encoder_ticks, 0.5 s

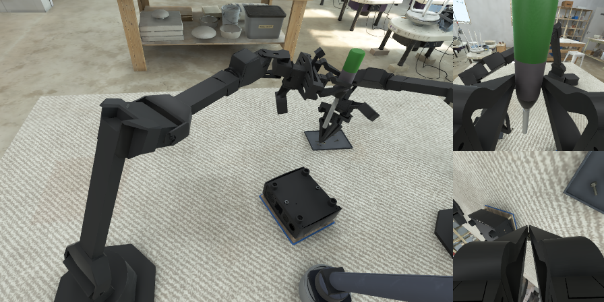R joints 30 34 75 35 87 -1, 400 -143 85, -47 39 -79, 26 -79 -55, 2. L joints 48 28 63 79 52 96, 356 -96 318, -17 -97 -17, -99 17 0, 32. Camera -121 261 625, 67 -13 -73, -14 -99 5
2385,2434,2901,2446,3036,2031,2,2595,2372,2770,2945,2641,3135,32

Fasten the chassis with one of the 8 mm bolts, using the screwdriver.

2366,2476,2872,2631,3151,2312,0,2595,2372,2770,2945,2641,3135,28
